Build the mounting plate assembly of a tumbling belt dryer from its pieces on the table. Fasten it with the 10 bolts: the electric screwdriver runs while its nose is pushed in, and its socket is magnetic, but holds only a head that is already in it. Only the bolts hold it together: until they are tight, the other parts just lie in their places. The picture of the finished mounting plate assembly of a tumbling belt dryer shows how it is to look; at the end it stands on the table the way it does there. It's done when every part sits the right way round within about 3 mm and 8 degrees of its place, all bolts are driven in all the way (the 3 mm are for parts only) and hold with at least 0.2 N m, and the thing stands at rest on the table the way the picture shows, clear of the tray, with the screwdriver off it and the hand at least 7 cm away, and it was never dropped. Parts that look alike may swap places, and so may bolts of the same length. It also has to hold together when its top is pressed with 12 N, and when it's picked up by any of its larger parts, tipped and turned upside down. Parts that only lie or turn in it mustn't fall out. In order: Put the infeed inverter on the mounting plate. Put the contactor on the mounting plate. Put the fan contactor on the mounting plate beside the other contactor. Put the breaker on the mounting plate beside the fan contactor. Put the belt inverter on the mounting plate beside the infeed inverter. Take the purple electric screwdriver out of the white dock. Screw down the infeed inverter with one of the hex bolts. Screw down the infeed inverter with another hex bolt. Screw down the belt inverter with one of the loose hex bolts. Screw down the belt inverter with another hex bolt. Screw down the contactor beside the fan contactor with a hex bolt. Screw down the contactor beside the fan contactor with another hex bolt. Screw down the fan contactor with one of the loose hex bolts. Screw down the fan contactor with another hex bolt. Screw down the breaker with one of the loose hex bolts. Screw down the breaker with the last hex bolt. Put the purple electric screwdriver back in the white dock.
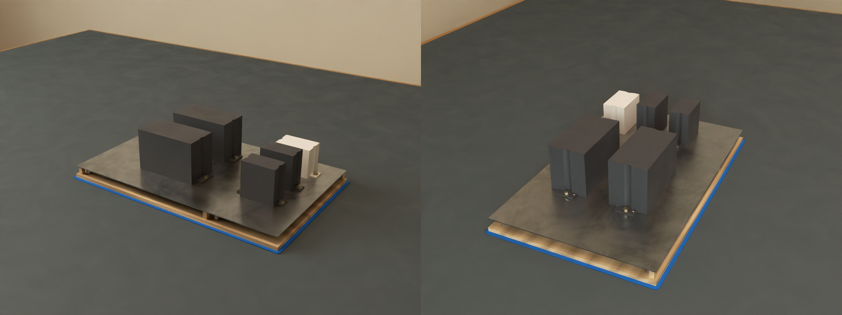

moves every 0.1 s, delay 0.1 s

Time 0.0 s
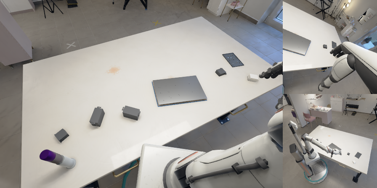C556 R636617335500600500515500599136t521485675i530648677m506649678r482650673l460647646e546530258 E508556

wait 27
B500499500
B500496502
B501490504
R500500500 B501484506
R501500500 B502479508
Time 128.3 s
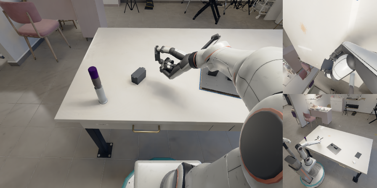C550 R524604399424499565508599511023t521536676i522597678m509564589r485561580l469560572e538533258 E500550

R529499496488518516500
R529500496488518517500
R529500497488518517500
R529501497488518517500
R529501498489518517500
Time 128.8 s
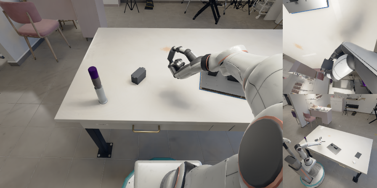C550 R543604398455498589474596488023t521536676i522597678m509564589r485561580l469560572e536534255 E500550

R529502498489517517500
R529503498489517518500
R528504498490518518500
R528505499490518518500
R529506499490517518500
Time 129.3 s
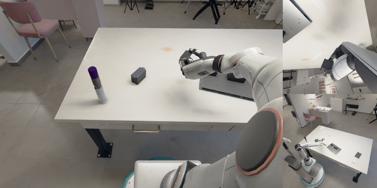C550 R558606397482507598442580484023t521536676i522597678m509564589r485561580l469560572e536534256 E500550

R530506499490517518500
R530507499491518518500
R530508500491518519500
R530508500491517519500
R531509499491517519500
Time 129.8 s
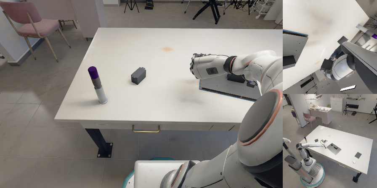C550 R578612397512527596413549497023t521536676i522597678m509564589r485561580l469560572e540533263 E500550

R530510500493516519500
R531512500493517520500
R532514500492517520500
R531514500493516519500
R528518500494515517500
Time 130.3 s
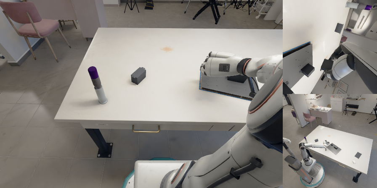C550 R593619397524547585403518518023t522536676i522597678m509564589r485561580l469560572e547534270 E500550

R522523500496512514500
R513524500498508508500
R505522499499503503500
R501518499500501500500
R500515499
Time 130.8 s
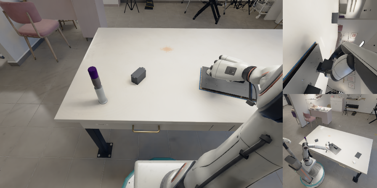C550 R604631397527559576406498534023t521536676i522597678m509564589r485561580l469560572e555536277 E500550

R499509499
R499506499
hold
hold
hold
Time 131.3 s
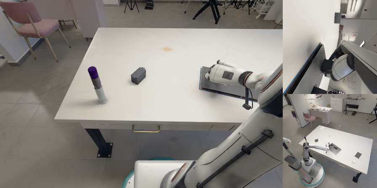C550 R604636397528559576406499535023t521536676i522597678m509564589r485561580l469560572e557537279 E500550

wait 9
R500500499
R500502499
R499504500
R499503500
R499502500
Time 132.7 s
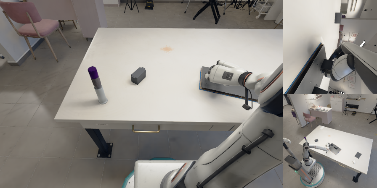C550 R604637397528559576406499535023t521536676i522597678m509564589r485561580l469560572e558537280 E500550

R500502499
R500502499
hold
hold
hold
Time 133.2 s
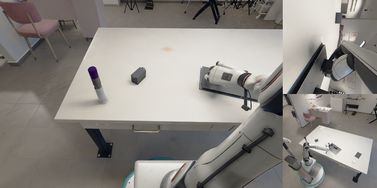C550 R604638396528558576406499535022t521537676i521597678m509564589r485561580l469560572e558537280 E500550

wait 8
Rt502512498i502488497
Rt500503499i500496499
R500500500t500499500i500501500
Rt500499500i500501500
Rt500498500i500502500
Rt500498500i500502500
Rt500493500i500506500m500499503r500499502l500499502
Rt500493500i500507500m500498509r501496505l501498505
